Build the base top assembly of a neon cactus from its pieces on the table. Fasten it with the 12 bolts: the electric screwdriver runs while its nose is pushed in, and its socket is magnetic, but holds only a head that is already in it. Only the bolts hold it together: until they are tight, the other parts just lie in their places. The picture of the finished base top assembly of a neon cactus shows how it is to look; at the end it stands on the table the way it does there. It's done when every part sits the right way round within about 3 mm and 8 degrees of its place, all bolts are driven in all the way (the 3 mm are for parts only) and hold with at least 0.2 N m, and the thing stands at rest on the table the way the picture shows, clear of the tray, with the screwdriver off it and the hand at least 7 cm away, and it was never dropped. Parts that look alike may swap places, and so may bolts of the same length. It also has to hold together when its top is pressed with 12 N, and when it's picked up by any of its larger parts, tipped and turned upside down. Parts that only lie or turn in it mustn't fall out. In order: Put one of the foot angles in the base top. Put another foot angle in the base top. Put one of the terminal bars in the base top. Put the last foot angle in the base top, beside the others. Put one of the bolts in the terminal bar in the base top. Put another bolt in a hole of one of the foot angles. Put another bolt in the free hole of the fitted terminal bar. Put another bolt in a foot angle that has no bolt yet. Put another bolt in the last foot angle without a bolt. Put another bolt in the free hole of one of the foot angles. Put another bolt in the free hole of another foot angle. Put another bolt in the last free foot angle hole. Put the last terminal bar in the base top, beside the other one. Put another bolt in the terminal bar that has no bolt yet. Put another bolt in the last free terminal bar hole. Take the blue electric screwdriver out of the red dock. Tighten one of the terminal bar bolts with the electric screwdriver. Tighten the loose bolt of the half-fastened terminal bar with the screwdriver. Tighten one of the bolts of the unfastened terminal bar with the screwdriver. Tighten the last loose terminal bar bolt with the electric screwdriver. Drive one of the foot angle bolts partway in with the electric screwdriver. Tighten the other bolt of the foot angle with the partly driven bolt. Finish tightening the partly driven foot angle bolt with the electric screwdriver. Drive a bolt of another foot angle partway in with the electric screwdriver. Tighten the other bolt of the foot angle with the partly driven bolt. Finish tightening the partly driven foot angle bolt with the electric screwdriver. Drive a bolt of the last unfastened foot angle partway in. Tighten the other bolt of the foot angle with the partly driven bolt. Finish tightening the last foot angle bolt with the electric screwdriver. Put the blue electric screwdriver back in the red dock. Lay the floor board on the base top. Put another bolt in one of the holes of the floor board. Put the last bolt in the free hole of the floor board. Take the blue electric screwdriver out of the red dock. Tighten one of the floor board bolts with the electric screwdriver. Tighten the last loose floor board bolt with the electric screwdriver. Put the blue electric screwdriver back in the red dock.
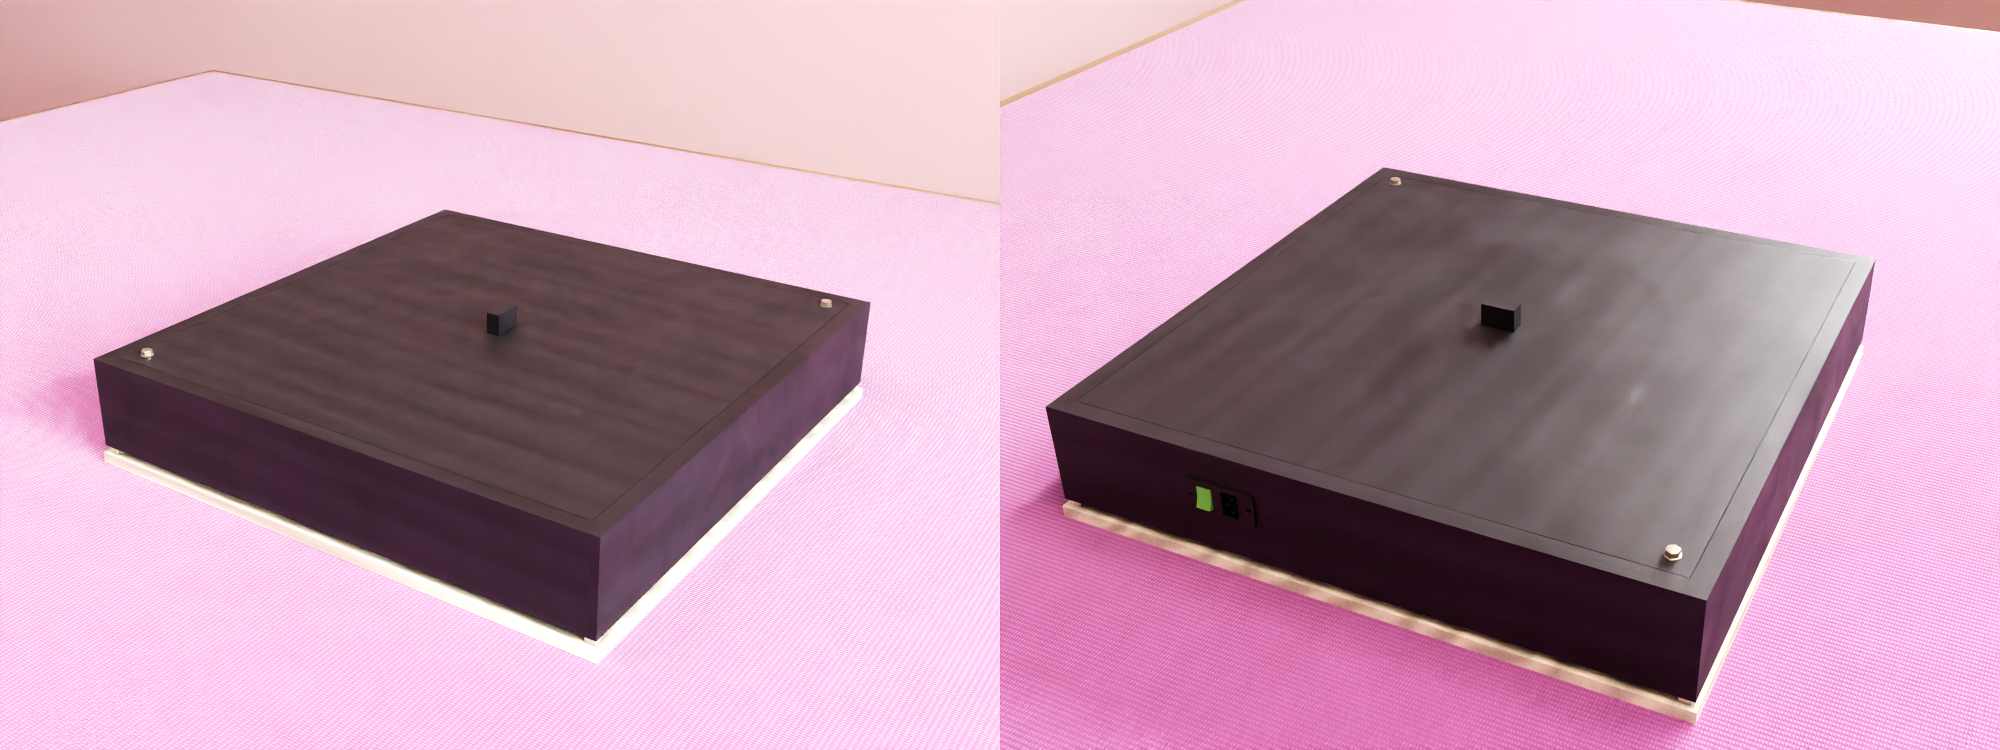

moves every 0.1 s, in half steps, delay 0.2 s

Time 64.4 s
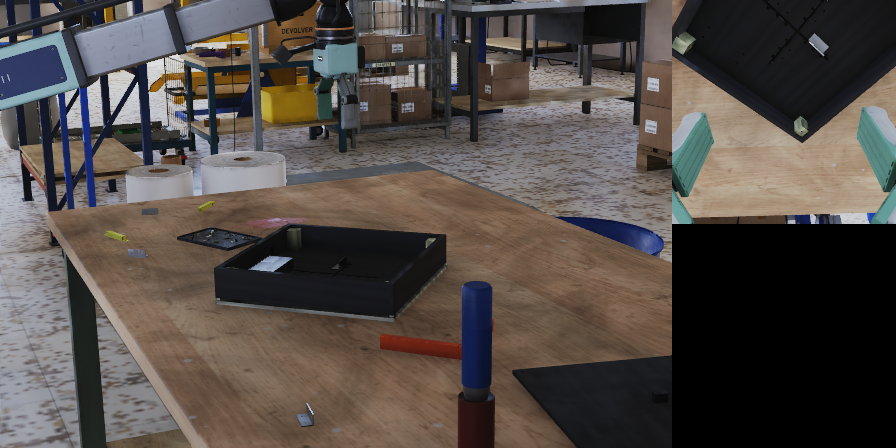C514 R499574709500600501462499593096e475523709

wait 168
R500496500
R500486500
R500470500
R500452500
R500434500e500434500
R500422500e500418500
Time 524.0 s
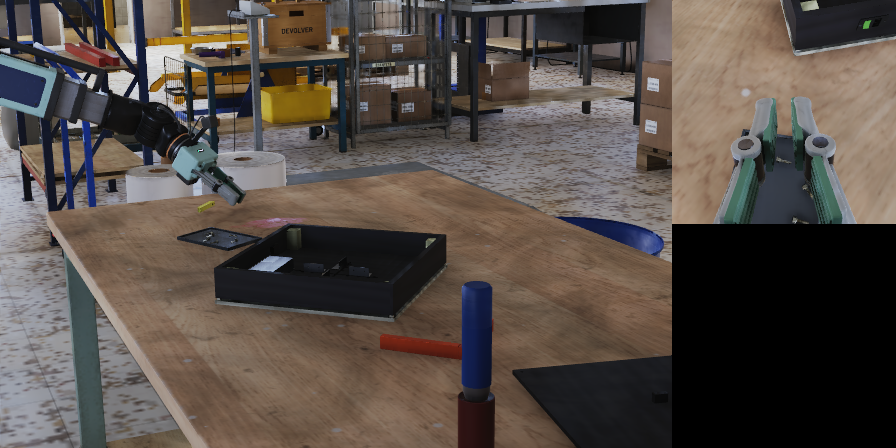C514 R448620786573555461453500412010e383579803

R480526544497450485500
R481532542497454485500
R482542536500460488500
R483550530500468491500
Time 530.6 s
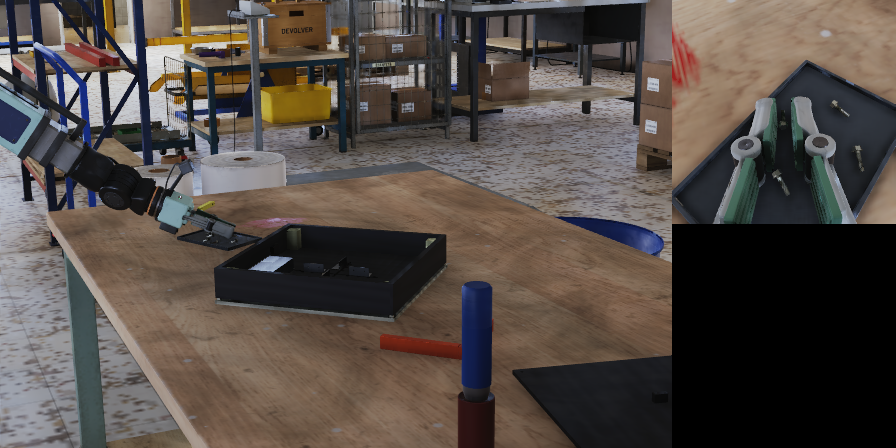C514 R442640798591541499498500400010e370602795

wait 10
R500500500500500500490
hold
hold
hold
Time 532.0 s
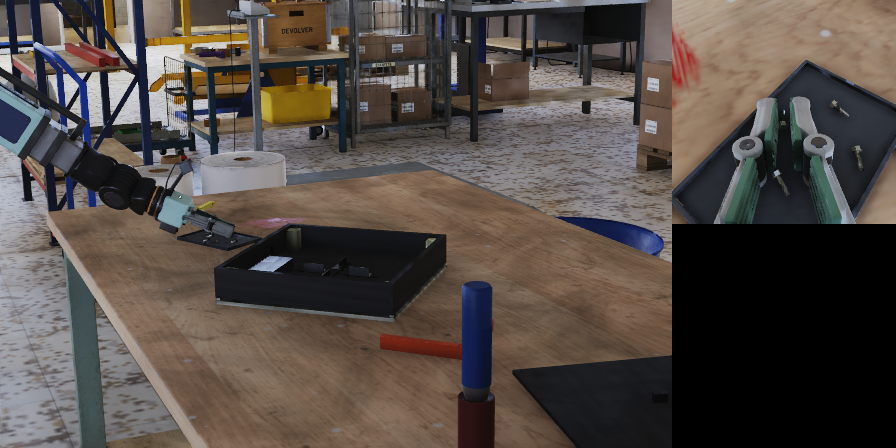C514 R442640798591541499499500400007e370602795

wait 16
R500496500
R500490500
R499480502
R499470502
R501456498500504500500
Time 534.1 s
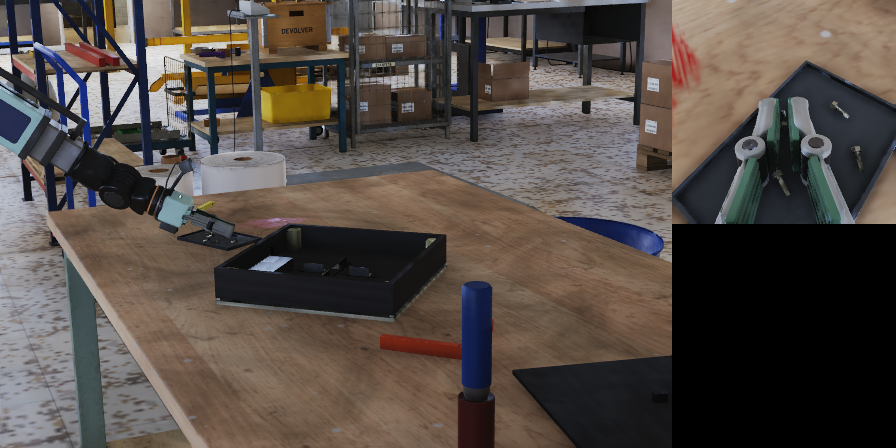C514 R442640798591541499499500400006e370602795

R505444491501512503500
R508434486500520504500
R511438481501530507500
R513446477501538510500
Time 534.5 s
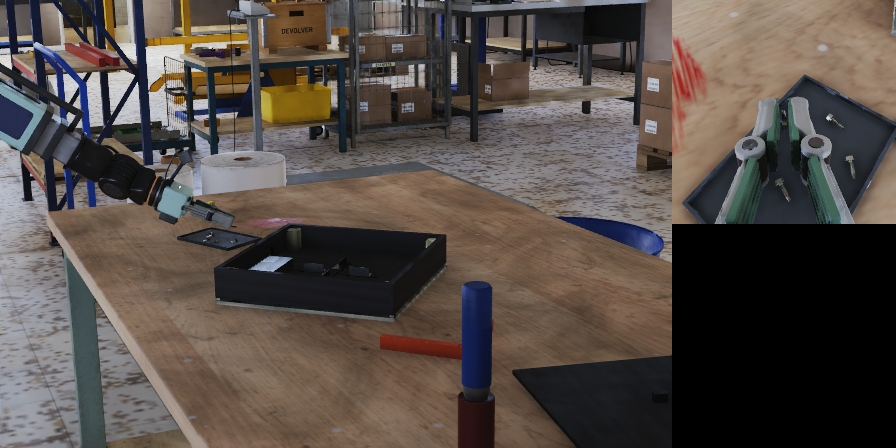C514 R442634798591541497497501400006e370596795

R514458476502542513500
R512468475503546515500
R513474473504546514500
R513476473504546514500
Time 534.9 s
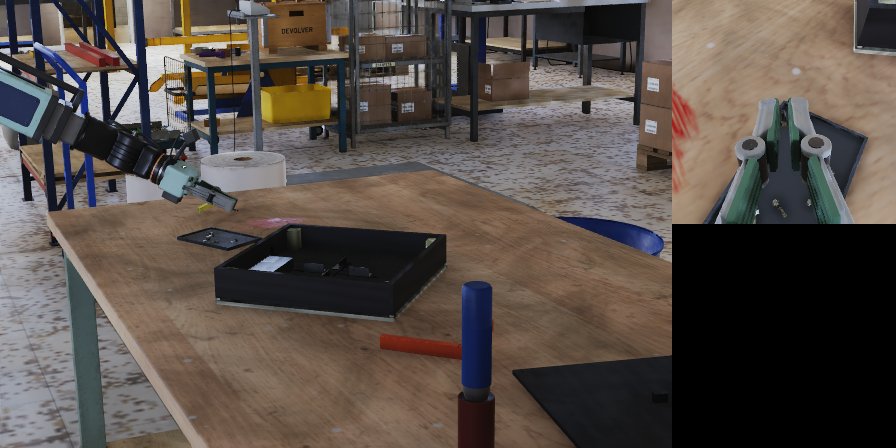C514 R444625794587545482479501402006e373587799

R511480472505544512500
R509484475505540512500
R505488482504532509500
R504490489503524506500
